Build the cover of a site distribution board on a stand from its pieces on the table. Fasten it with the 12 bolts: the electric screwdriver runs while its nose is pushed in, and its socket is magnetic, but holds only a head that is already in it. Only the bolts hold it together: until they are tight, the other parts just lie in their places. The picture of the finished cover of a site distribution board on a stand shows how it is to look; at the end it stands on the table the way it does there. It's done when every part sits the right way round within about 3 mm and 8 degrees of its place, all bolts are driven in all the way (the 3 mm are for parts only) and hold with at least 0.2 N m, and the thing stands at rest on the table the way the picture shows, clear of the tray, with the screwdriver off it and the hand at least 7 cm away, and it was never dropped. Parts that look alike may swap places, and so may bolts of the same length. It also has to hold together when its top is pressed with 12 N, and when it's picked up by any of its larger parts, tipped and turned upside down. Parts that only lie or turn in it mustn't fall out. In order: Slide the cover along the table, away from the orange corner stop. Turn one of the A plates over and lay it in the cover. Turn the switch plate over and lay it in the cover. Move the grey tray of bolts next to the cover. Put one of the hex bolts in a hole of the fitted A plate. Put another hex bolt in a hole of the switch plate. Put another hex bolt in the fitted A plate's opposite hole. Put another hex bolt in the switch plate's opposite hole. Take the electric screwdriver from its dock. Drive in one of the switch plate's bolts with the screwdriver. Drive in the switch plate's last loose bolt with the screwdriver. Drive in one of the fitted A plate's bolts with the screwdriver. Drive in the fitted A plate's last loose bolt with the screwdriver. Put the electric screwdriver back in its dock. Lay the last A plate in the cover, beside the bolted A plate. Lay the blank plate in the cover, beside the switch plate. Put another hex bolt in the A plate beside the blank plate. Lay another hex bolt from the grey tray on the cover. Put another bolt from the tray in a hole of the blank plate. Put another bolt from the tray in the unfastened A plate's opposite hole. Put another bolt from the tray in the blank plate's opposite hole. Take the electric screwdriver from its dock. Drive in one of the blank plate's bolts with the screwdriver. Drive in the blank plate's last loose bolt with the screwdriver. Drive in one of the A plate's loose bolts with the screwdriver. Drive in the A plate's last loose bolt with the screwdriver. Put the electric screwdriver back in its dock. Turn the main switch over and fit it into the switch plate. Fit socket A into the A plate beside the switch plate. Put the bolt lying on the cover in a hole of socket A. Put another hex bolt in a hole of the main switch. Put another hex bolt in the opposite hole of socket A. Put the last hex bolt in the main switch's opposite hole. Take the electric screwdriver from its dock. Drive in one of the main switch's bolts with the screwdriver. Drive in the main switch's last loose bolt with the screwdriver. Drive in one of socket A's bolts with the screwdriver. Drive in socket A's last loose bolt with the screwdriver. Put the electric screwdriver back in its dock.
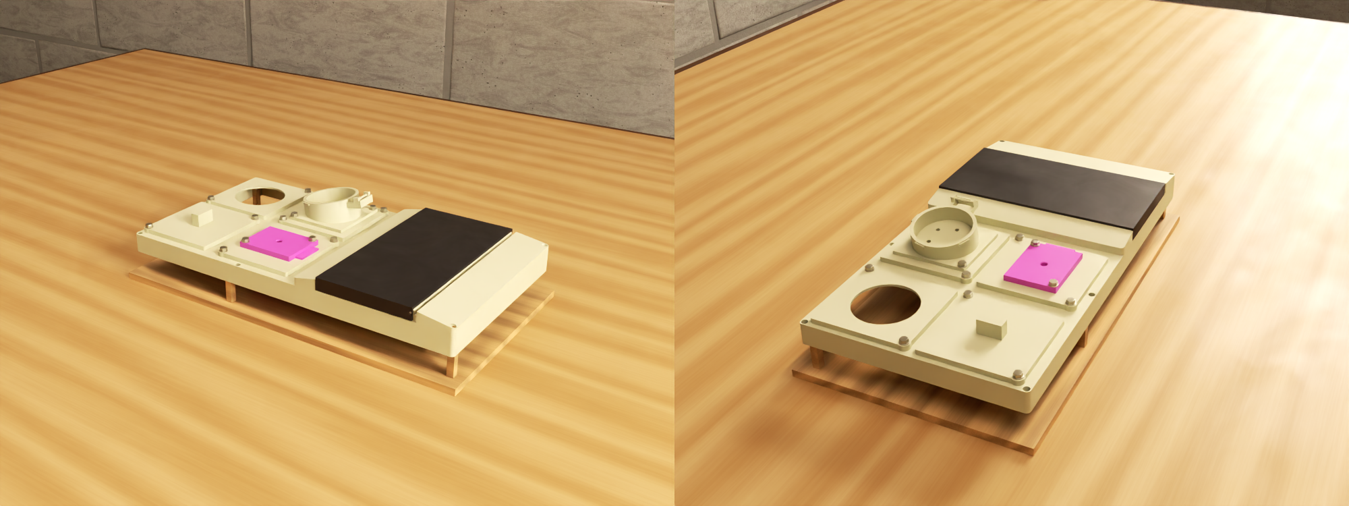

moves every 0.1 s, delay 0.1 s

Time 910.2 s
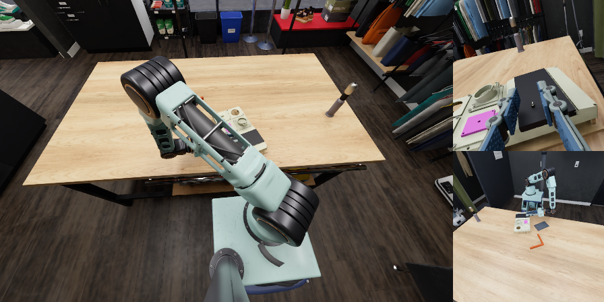C560 R507645350593519531532500405032e467549313

hold
hold
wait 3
R500500501500500500490
R500501500
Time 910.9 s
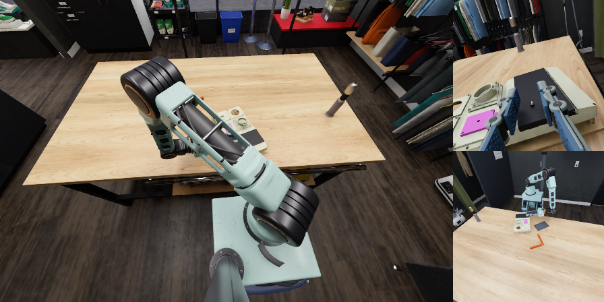C560 R508646350593519531532501405032e466549313

R499503499500499500485
R499505499
R499505499500499500500
R499504500500499500500e501503503
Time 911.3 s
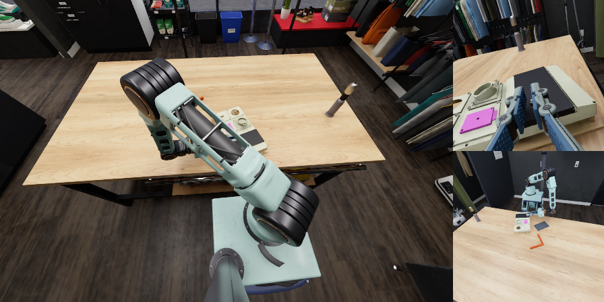C560 R507647350593519532533501405011e466550313

R500503500
R501503500
R500503500
R500504500
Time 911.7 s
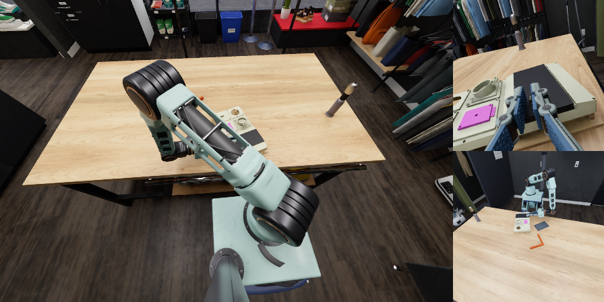C560 R507648349592519533533501406011e466551314

R500504500
R500503500
R500500500
hold
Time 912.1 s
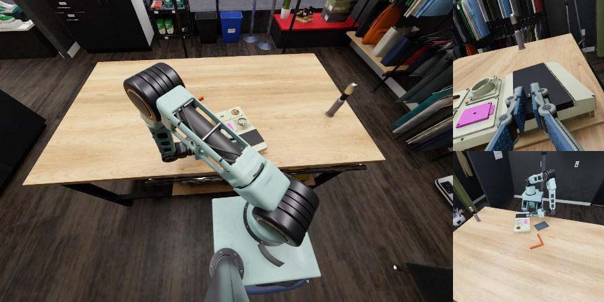C560 R507649350593519533533501406011e465552314

hold
hold
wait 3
R500500500500500500489
hold
